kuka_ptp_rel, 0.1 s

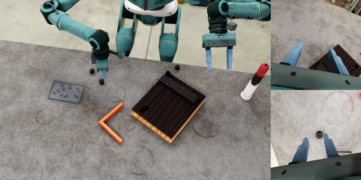R joints 83 34 -78 96 -95 98 -42, 474 -134 837, 0 0 -100, 97 24 0, 35. L joints 87 69 -63 123 -127 86 61, 514 327 1027, 80 18 -58, 21 -98 -1, 62. Torso joints 257. Base. Camera 1177 123 1830, -53 -9 -84, -17 99 0

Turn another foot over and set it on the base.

R: PTP_REL {A1 -0.81, A2 -0.08, A3 -0.48, A4 -1.02, A5 -0.52, A6 -0.63, A7 -0.02}
L: PTP_REL {A1 -0.02, A2 0.04, A3 0.00, A4 -0.01, A5 0.01, A6 -0.05, A7 -0.01}
